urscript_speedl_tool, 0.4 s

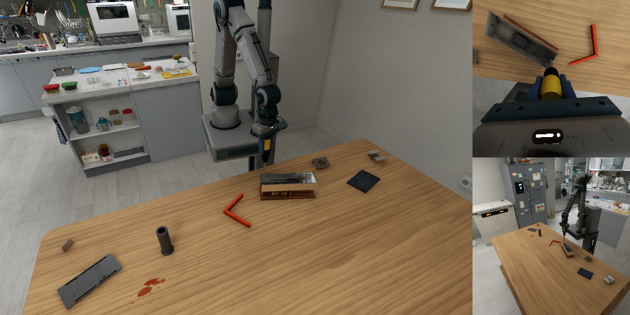R 111 558 823, 1 100 -1, -79 0 -62, 34. Base. Camera 811, -1 59 81, 100 2 0

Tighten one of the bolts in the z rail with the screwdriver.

speedl(in_tool([-0.015, 0.004, 0.041, 0.00, 0.00, 0.00]), a=5)
rq_move(255)
set_base([0.000, 0.000, 0.000])
